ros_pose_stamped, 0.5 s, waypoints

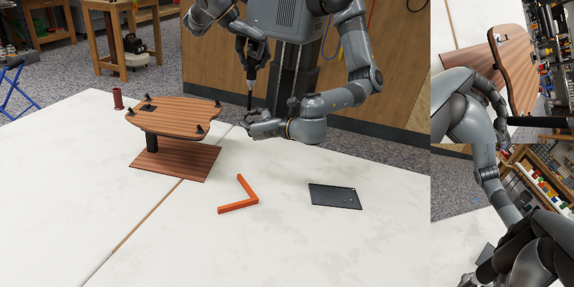R 485 160 1133, -5 9 -99, -60 80 10, 16, tips 9 30 122, 25 65 124, 6 60 123, -14 43 57. L 480 159 978, -50 -86 7, -70 45 55, 0, tips 17 -40 107, 24 -51 109, 6 -44 66, -13 -41 59. Base. Camera 1198 638 1406, -64 -55 -54, -66 75 2
right_pose: {position: {x: 0.4850, y: 0.1604, z: 1.1334}, orientation: {x: 0.316, y: -0.947, z: -0.050, w: 0.008}}
right_gripper: {position: 0.0165}
right_thumb: {thumb_x: 0.0093, thumb_y: 0.0300, thumb_z: 0.1222}
right_index: {index_x: 0.0252, index_y: 0.0654, index_z: 0.1235}
right_middle: {middle_x: 0.0056, middle_y: 0.0605, middle_z: 0.1235}
right_ring: {ring_x: -0.0135, ring_y: 0.0427, ring_z: 0.0567}
left_pose: {position: {x: 0.4795, y: 0.1587, z: 0.9783}, orientation: {x: 0.496, y: -0.467, z: 0.169, w: 0.712}}
left_gripper: {position: 0.0000}
left_thumb: {thumb_x: 0.0174, thumb_y: -0.0400, thumb_z: 0.1071}
left_index: {index_x: 0.0243, index_y: -0.0510, index_z: 0.1092}
left_middle: {middle_x: 0.0056, middle_y: -0.0438, middle_z: 0.0664}
left_ring: {ring_x: -0.0134, ring_y: -0.0415, ring_z: 0.0592}
base: {forward: 0.0000, left: 0.0000, turn_left: 0.000}

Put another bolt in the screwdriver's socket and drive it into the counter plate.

right_pose: {position: {x: 0.4846, y: 0.1595, z: 1.1333}, orientation: {x: 0.316, y: -0.948, z: -0.047, w: 0.009}}
right_gripper: {position: 0.0019}
right_thumb: {thumb_x: 0.0180, thumb_y: 0.0618, thumb_z: 0.1093}
right_index: {index_x: 0.0232, index_y: 0.0463, index_z: 0.1160}
right_middle: {middle_x: 0.0056, middle_y: 0.0462, middle_z: 0.1164}
right_ring: {ring_x: -0.0133, ring_y: 0.0421, ring_z: 0.0569}
left_pose: {position: {x: 0.4787, y: 0.1583, z: 0.9686}, orientation: {x: 0.496, y: -0.467, z: 0.169, w: 0.712}}
left_gripper: {position: 0.0001}
left_thumb: {thumb_x: 0.0185, thumb_y: -0.0420, thumb_z: 0.1061}
left_index: {index_x: 0.0243, index_y: -0.0491, index_z: 0.1073}
left_middle: {middle_x: 0.0056, middle_y: -0.0438, middle_z: 0.0687}
left_ring: {ring_x: -0.0134, ring_y: -0.0415, ring_z: 0.0607}
